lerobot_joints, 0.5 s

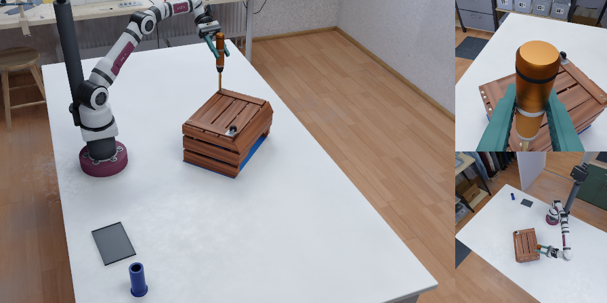R joints -33 50 49 -107 134 -119, 481 74 328, 14 -87 -47, -99 -16 0, 31. Camera -82 -1475 1144, 28 74 -61, 94 -35 2
{"j1.pos": -32.5, "j2.pos": 50.2, "j3.pos": 49.2, "j4.pos": -106.8, "j5.pos": 133.7, "j6.pos": -119.2, "grip.pos": 38}

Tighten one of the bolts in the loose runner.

{"j1.pos": -32.5, "j2.pos": 50.4, "j3.pos": 49.7, "j4.pos": -106.2, "j5.pos": 133.1, "j6.pos": -118.1, "grip.pos": 0}
